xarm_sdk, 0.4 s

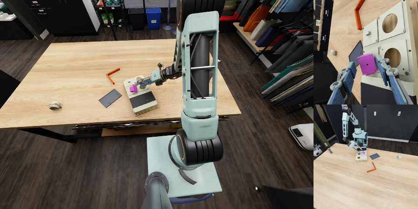R 485 199 866, 16 84 -53, 41 -54 -74, 48. Base. Camera -14 129 1427, 50 -5 -87, -9 -100 0
arm.set_servo_cartesian([484.9, 199.5, 866.4, -125.6, -25.2, 6.1])
arm.set_gripper_position(294)
base.move(0.0, 0.0, 0.0)

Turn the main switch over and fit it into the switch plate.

arm.set_servo_cartesian([488.2, 212.3, 855.2, -124.8, -24.4, 5.8])
arm.set_gripper_position(312)
base.move(0.0, 0.1, 0.0)
